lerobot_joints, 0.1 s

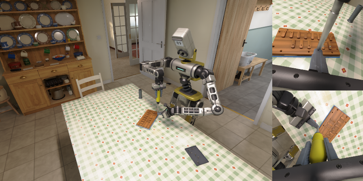R joints 92 9 -86 93 -88 94 8, 398 33 279, 1 0 -100, 97 -25 1, 32. L joints 21 43 -53 106 -99 33 -46, 395 40 89, 26 -82 -51, -95 -31 1, 0. Torso joints 456. Base. Camera 1137 885 936, -46 -76 -47, -84 54 -5
{"right_j1.pos": 92.3, "right_j2.pos": 9.2, "right_j3.pos": -85.6, "right_j4.pos": 93.0, "right_j5.pos": -88.0, "right_j6.pos": 94.5, "right_j7.pos": 8.4, "right_grip.pos": 29, "left_j1.pos": 20.9, "left_j2.pos": 43.4, "left_j3.pos": -53.3, "left_j4.pos": 105.8, "left_j5.pos": -98.9, "left_j6.pos": 32.9, "left_j7.pos": -46.3, "left_grip.pos": 0, "t1.pos": 455.8, "forward.pos": 0.0, "left.pos": 0.0, "turn_left.pos": 0.0}

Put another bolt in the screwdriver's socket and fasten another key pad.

{"right_j1.pos": 92.4, "right_j2.pos": 9.2, "right_j3.pos": -85.7, "right_j4.pos": 93.0, "right_j5.pos": -88.1, "right_j6.pos": 94.4, "right_j7.pos": 9.7, "right_grip.pos": 0, "left_j1.pos": 21.0, "left_j2.pos": 43.4, "left_j3.pos": -53.3, "left_j4.pos": 105.8, "left_j5.pos": -99.0, "left_j6.pos": 32.8, "left_j7.pos": -46.2, "left_grip.pos": 0, "t1.pos": 455.9, "forward.pos": -0.1, "left.pos": 0.0, "turn_left.pos": 0.0}
